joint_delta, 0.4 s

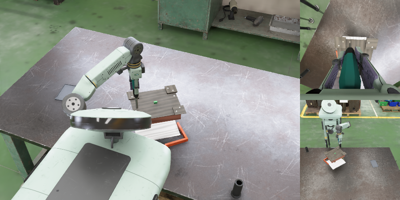R joints -75 118 68 92 60 108 -155, 654 161 337, 0 0 -100, 80 60 0, 27. Torso joints 616. Base. Camera -468 -399 1448, 67 29 -69, 39 -92 -1

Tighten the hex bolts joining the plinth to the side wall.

R500501499499500501500473
